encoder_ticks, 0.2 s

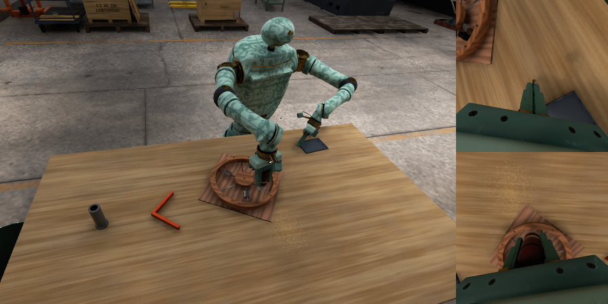R joints 114 38 -101 44 -114 105 -27, 678 -408 941, 10 1 -99, 0 -100 -1, 35. L joints 92 32 -94 108 -113 63 -91, 471 3 811, 1 -51 -86, -52 74 -44, 2. Torso joints 213. Base. Camera 1128 -873 1631, -62 41 -66, 50 86 6
3347,2479,898,2554,746,3238,1742,35,3097,2408,976,3278,766,2764,1017,2,213,0,0,2048

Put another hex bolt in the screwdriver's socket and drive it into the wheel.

3343,2479,900,2553,747,3233,1743,25,3009,2421,1049,3265,793,2670,1119,0,213,0,0,2048
